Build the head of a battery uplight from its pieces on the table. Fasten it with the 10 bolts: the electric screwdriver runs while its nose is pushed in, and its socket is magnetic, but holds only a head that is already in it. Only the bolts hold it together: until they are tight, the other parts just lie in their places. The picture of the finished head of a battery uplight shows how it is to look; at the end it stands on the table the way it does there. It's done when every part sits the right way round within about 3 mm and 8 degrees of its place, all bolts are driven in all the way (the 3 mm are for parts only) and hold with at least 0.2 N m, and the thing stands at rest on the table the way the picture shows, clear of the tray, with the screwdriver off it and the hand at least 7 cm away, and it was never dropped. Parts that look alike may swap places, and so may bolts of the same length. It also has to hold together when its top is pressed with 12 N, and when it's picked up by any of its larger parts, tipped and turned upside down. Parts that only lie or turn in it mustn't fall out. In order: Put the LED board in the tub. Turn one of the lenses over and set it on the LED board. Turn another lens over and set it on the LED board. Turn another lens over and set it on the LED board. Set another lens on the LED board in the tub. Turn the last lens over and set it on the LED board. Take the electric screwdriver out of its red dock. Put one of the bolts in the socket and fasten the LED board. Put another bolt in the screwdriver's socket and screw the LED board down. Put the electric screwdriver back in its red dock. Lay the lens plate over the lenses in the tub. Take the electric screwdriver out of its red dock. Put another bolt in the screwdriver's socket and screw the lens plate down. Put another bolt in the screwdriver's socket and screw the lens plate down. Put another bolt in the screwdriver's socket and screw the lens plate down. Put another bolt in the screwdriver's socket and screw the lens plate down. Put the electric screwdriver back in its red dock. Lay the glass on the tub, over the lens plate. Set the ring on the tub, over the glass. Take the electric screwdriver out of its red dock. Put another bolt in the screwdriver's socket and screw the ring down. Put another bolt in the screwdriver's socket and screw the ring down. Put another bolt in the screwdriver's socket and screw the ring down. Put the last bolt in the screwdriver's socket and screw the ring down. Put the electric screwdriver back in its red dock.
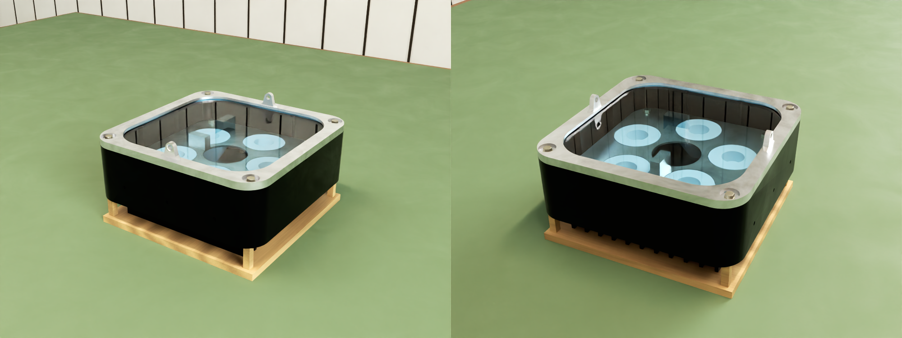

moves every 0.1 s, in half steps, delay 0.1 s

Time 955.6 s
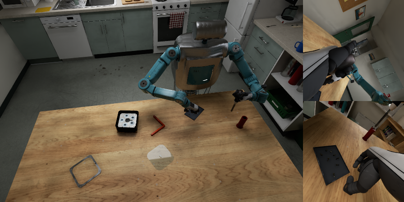C548 R570767458497599515599505487016t517523606i518564608m507543574e485724486 L624701452421468552558488581000t565404578i520470572m505470563e694739513

R569530547505448503500t501506500i500499500
R565530544505450503500t500499499i501495498m500500499
R549530535503462503500t500504497i502491496m500500497
R531528524501474502500t500509495i502488494m500500497
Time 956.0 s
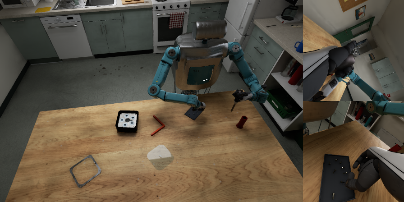C548 R585773467489598517596507526007t518530606i518561608m507543574e503730478 L624701452421468552558488581000t565404578i520470572m505470563e694739513

R515522514502486500500t501508497i501493497m500500497
R505516503t500499502i498508504m499500502
R500510500
Rm500500502
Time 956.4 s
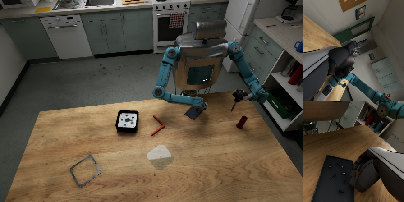C548 R589778470486598517592507539000t518537603i519553604m507543571e509733477 L624701452421468552558488581000t565404578i520470572m505470563e694739513

Rm500501501
Rt500499501
hold
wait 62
R497504503
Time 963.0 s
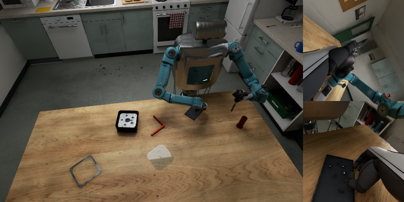C548 R589779470486598517592507538006t517533606i518562608m506544574e509733477 L624701452421468552558488581000t565404578i520470572m505470563e694739513

R495510505
R494518507498500500500
R494522509
R494522507
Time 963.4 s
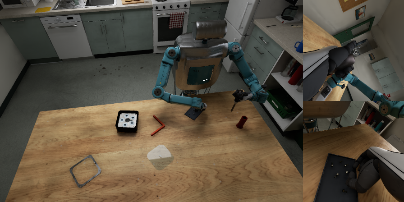C548 R588782471486598516592507538006t517533606i518562608m506544574e508734478 L624701452421468552558488581000t565404578i520470572m505470563e694739513

R495518503498500500500
R496512501
R498506500
hold
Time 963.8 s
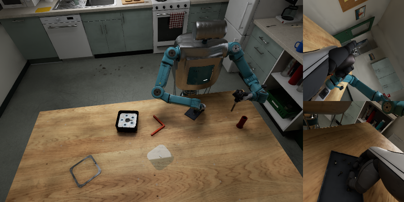C548 R587785472486598515592507538006t517533606i518562608m506544574e507735479 L624701452421468552558488581000t565404578i520470572m505470563e694739513

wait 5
R500502500
hold
R500504500
Rt500502500i500498500
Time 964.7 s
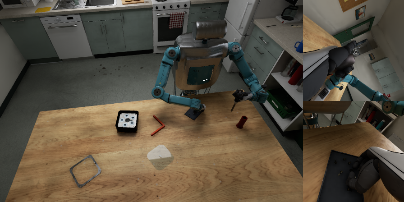C548 R587785472486598515592507538006t517533606i518562608m506544574e507735480 L624701452421468552558488581000t565404578i520470572m505470563e694739513

R500504500t500502499i500498499
Rt501504498i501496498m500500497
R500504500t501504498i501496498
R500504500t500503499m500500497
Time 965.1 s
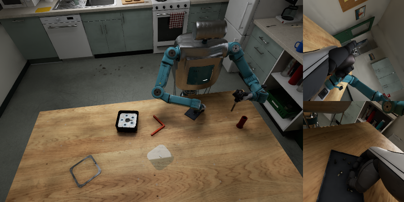C548 R587786472486598515592507538002t518535606i518560607m506544573e507735480 L624701452421468552558488581000t565404578i520470572m505470563e694739513

Rm500500497
Ri500500501m500500497
Rt500501500i500499501m500500497
R498504501t500501500i500498500m500500497
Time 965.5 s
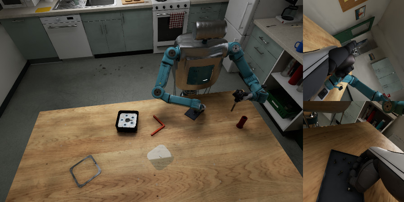C548 R587786472486598515592507538000t518538605i519557606m506544569e507735480 L624701452421468552558488581000t565404578i520470572m505470563e694739513

Rt500502500m500500497
R498504500i500498500m500500497
Rm500500497
Rt500502499i500498500m500501498
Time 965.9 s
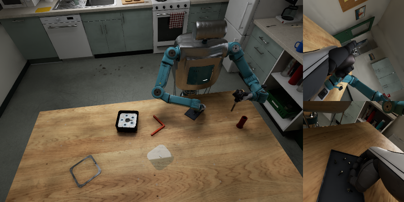C548 R587786472486598515592507538000t518539605i519555606m506544565e507735480 L624701452421468552558488581000t565404578i520470572m505470563e694739513

R500500500500500500500
Rt500502500m500501499
Ri500498500
hold
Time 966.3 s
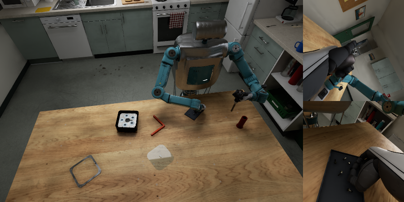C548 R587786472487598515592507538000t518540604i519554606m506545563e507735480 L624701452421468552558488581000t565404578i520470572m505470563e694739513

hold
Rt500502499i500497499
hold
hold
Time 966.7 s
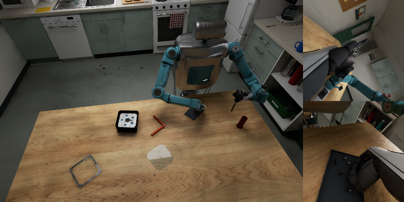C548 R587786472487598515592507538000t518540605i519554606m506545562e507735480 L624701452421468552558488581000t565404578i520470572m505470563e694739513

Rt500503499
R500502500
R500504500
hold
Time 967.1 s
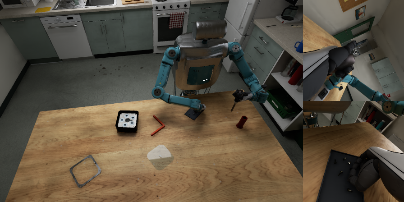C548 R587786472487598515592507538000t518540605i519554607m506545562e507735480 L624701452421468552558488581000t565404578i520470572m505470563e694739513

hold
hold
hold
hold
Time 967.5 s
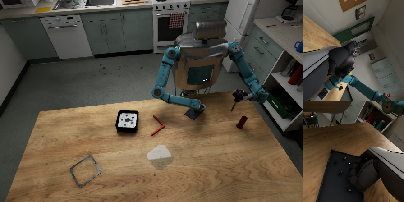C548 R587786472487598515592507538000t518540605i519554607m506545562e507735480 L624701452421468552558488581000t565404578i520470572m505470563e694739513

hold
Re502510509
hold
hold
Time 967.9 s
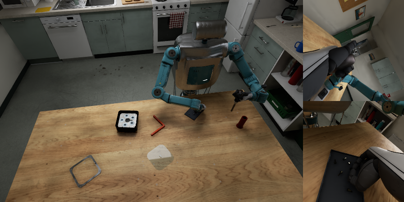C548 R587786472487598515592506538000t518540605i519554607m506545562e507736480 L624701452421468552558488581000t565404578i520470572m505470563e694739513

hold
R498502501
R498498501
R500496502
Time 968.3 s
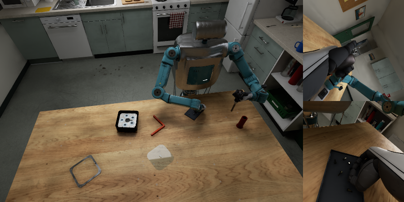C548 R587786472487598515592506538000t518540605i519554607m506545562e507737481 L624701452421468552558488581000t565404578i520470572m505470563e694739513

hold
R502496500
hold
R500498500
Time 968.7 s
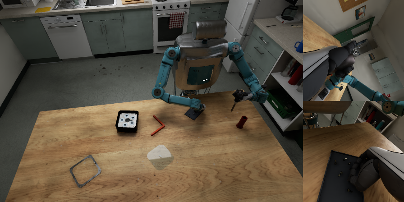C548 R587785472486598515592507538000t518541605i519554607m506545562e507736481 L624701452421468552558488581000t565404578i520470572m505470563e694739513

hold
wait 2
Rt501504498i501496498m500500501
Rt501509495i502492495m500499502
Rt502514491i503487491
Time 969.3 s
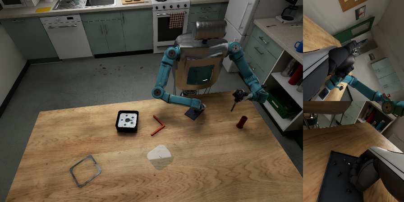C548 R587785472487598515592507538000t518541605i519554607m506545563e507736481 L624701452421468552558488581000t565404578i520470572m505470563e694739513

Rt502515490i502485490
R500498500t502516490i502485490m500501499
R500490500
R500480500
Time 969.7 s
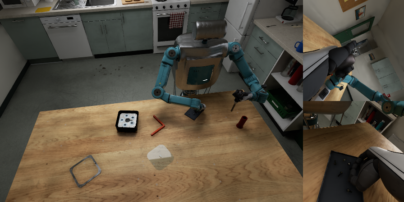C548 R587785472486598515592507538000t517541606i519554607m506545564e507736481 L624701452421468552558488581000t565404578i520470572m505470563e694739513

R500472500
R500468500
R500472500
R500480500
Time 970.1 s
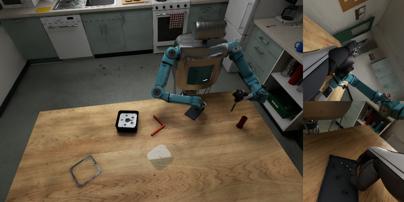C548 R587779472487598515592507538000t517541606i519554608m506545563e507735479 L624701452421468552558488581000t565404578i520470572m505470563e694739513

R500488500
hold
hold
hold
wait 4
